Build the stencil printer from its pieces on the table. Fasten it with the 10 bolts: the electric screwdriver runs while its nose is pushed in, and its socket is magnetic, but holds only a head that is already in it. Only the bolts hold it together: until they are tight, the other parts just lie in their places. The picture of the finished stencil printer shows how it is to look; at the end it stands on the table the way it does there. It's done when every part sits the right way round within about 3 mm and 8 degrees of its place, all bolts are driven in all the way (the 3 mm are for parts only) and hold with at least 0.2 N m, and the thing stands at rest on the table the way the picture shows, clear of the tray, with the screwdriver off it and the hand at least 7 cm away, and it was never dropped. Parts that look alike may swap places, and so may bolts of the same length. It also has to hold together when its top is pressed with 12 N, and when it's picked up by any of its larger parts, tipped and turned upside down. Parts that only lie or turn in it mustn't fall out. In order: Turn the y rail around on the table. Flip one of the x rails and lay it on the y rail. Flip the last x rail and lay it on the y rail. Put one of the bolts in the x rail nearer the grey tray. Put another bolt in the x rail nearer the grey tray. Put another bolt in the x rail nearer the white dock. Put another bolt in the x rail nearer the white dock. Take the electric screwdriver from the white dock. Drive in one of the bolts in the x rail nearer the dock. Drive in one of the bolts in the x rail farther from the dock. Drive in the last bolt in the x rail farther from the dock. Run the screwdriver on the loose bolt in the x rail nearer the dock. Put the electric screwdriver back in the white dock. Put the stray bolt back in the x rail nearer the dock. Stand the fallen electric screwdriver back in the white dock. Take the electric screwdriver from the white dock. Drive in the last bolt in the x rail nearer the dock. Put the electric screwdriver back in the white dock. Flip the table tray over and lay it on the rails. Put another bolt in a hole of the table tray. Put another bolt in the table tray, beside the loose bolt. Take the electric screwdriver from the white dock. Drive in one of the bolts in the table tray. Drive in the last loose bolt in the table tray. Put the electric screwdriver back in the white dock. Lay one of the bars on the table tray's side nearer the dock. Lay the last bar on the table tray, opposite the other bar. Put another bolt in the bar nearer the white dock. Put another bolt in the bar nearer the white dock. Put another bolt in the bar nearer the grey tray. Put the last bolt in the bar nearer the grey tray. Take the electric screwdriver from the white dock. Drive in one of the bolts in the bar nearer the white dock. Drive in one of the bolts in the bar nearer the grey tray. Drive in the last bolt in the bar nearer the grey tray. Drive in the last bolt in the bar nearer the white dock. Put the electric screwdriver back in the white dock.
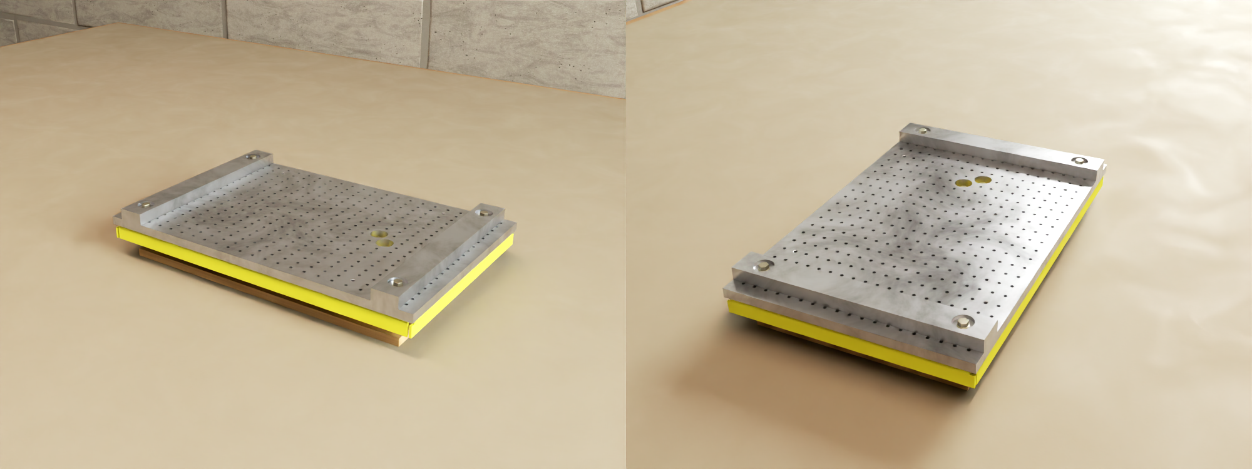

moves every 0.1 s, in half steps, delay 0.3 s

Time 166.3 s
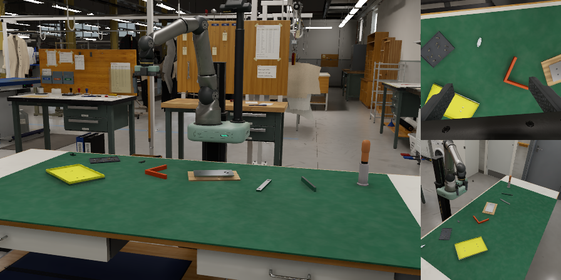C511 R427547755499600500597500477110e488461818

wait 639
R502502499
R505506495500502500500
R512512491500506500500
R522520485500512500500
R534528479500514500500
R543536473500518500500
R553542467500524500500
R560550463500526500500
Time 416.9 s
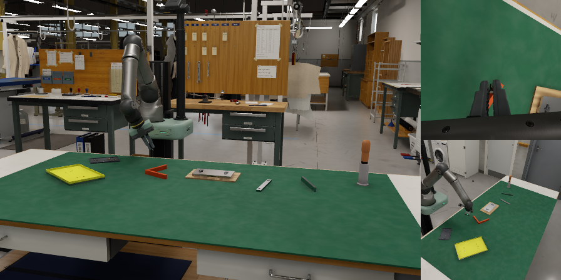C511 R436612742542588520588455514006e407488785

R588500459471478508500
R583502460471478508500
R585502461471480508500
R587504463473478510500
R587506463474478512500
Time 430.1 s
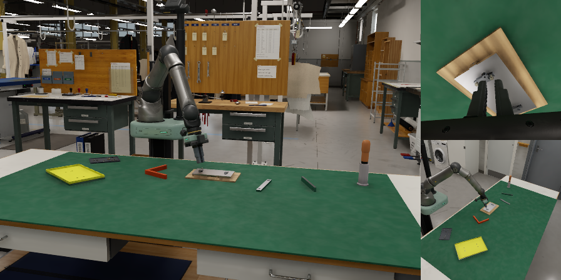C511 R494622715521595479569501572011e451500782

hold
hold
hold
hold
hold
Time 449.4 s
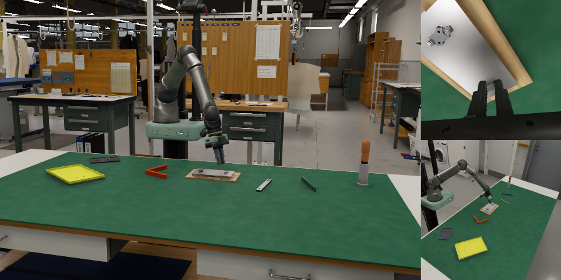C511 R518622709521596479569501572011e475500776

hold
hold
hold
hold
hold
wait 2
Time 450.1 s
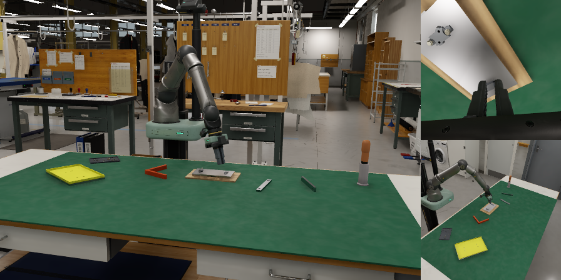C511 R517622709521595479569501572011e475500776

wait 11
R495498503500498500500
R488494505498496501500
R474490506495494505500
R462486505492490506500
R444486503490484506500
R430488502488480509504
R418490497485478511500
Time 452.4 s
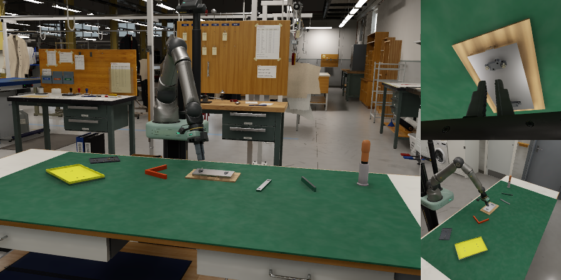C511 R492618709516593468548521585012e462491779

R404500479486478517500
R403500477486476517505
R403498475486478517500
R401498475486478517497
R403498475487478520500
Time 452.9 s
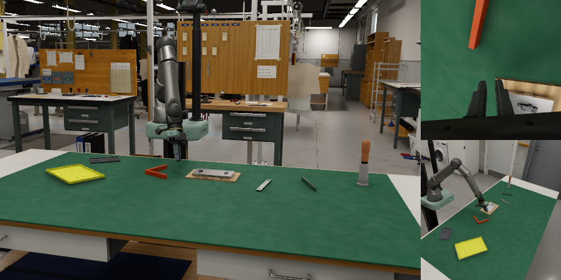C511 R465617703510590458523539589013e449490777

R401498475487478520500
R405498476487478520500
R405500478487478520500
R410500489487480522500
R415498503487480522500
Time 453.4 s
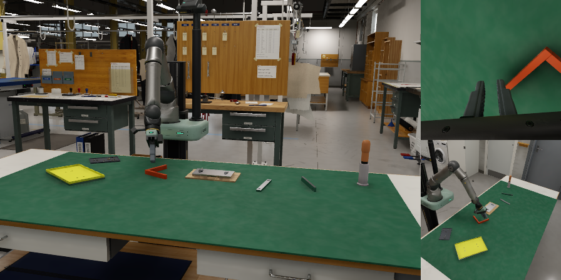C511 R438617696505585448495552585017e435491776

R424496519489480522500e488496505
R428496534489480522500
R439498551488480524505
R446502565490482524503
R450502574490482524500
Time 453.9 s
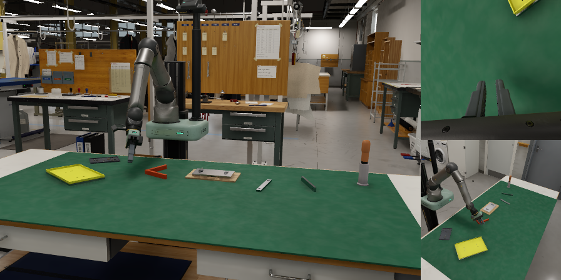C511 R414616697500579439467558575014e427492776

R450500581490482524500
R450500581490482526500
R450498581492482527500e486504499
R450500583492484525500
R448500582492484525504
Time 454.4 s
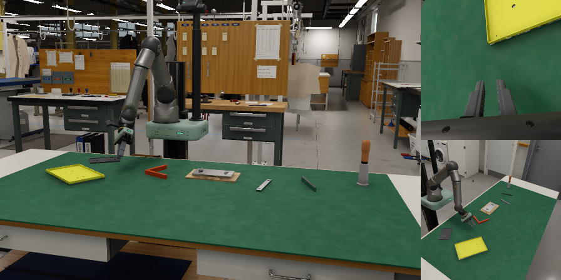C511 R401616714494572431443555562017e431490777

R450500583492484527500
R447500584492484527497
R449500585494484527500
R452500581494486527500
R453502579493486529500
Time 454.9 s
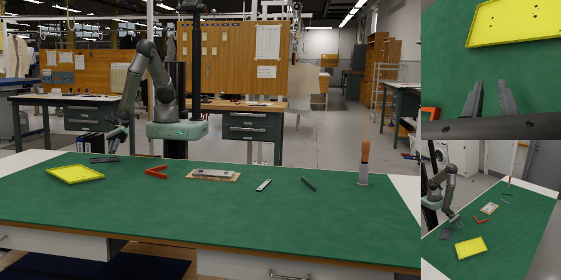C511 R387616737489564424422542547021e424493775

R449506576493486529500
R447506570494488527500
R445508561494490525505
R447514549494490523500
R452522536495492519497
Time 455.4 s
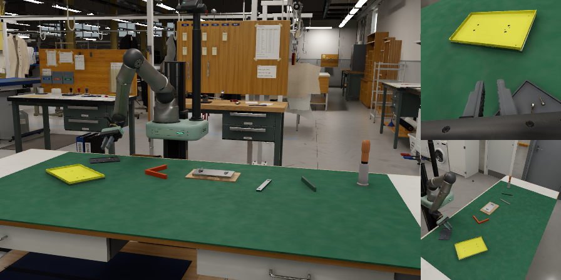C511 R371617762483554418407518531018e409505772

R464530522497494514500
R473536512498496510500
R483536502499498506500
R492530498
R497522497
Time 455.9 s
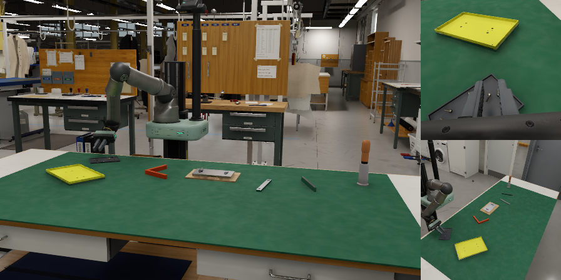C511 R358622773480547414403501523020e392522772

R500516498
hold
hold
hold
hold
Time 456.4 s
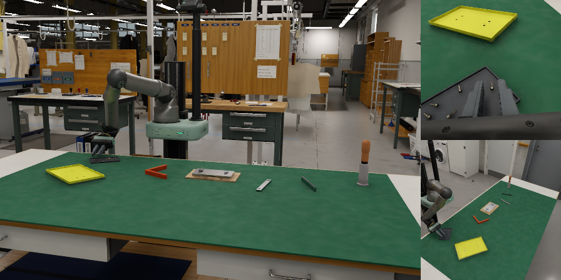C511 R357629772480546414403500522020e388530771

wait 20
R498502500500500500497
R499504496500500500507
R498506491500500500505
R496510489
R495514488500500500504
R496514491
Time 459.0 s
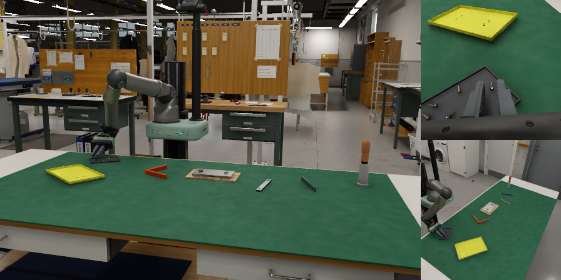C511 R357630772480546414403500522017e388530771

R497512493
R499508498
hold
R500502500
hold
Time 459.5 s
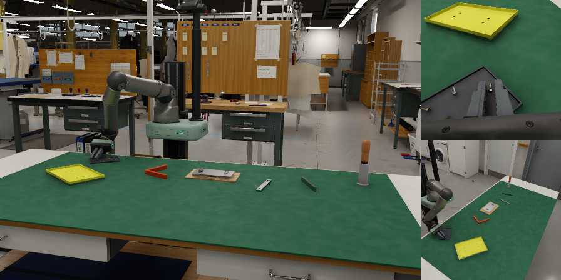C511 R356633769480546414403500522011e388532770

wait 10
R502504500
hold
R500504500502500500500
hold
hold
hold
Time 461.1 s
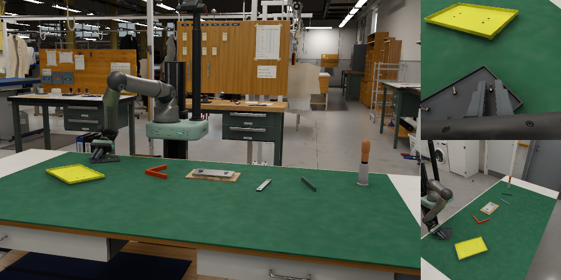C511 R356633769480546414403499522011e388533770

hold
hold
R500504500502500500489
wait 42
R500502500
R500498500
R500492500
R502480499500500498500
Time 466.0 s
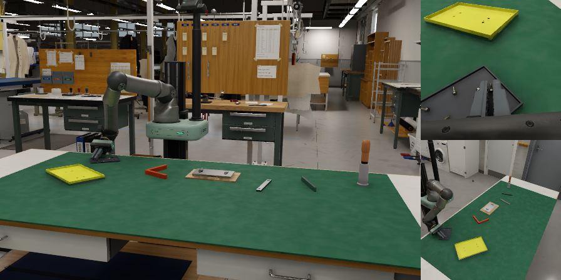C511 R356633769480546414403499522006e388533770

R507468497501500496500
R516458493503500495500
R523450489506500493500
R531448481508500492500
R538450470511502490500
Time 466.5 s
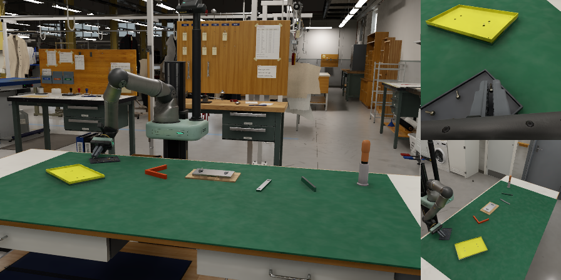C511 R356629769480547414403500523006e390528770

R547458456513502489500
R552466444513504487500
R553478430514504485500
R553490422516504485500
R552496418515504487500
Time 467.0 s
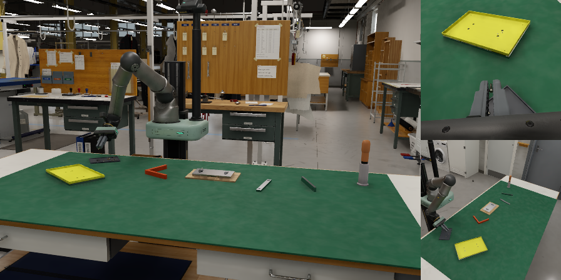C511 R366615762484556419403506524006e408507771

R553498416515504487500
R553500416515504487500
R553498416513504487500
R553498416513504487500
R551498415515506489500
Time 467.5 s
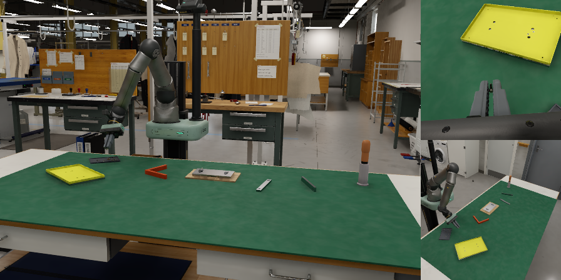C511 R381612740490569428406516529006e430492775

R553500416515506489500
R552500418515504487500
R552500420515504487500
R553498422515506489500
R550496428515508489500e501514486
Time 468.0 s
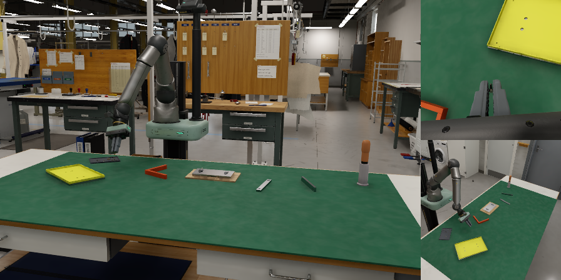C511 R394612719495578438409522536006e438488778

R545496430512506491500e548532470
R553500439514506491500
R566500448517508490500
R571500461515508489500
R576500475514508491500
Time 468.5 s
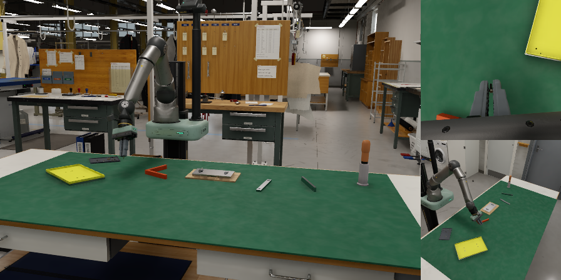C511 R410611695501587451414526544006e440492775

R582500493516508492500
R589502507517506490500
R589502513517506490500
R589500517516508492500
R594500520516508492500
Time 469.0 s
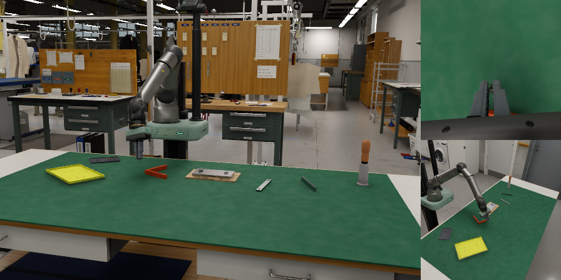C511 R430611686507594465420526554006e460501770

R596498519518508492500
R594498518518506492500
R594500520518506492500
R596500519516508493500
R599502517516508493500
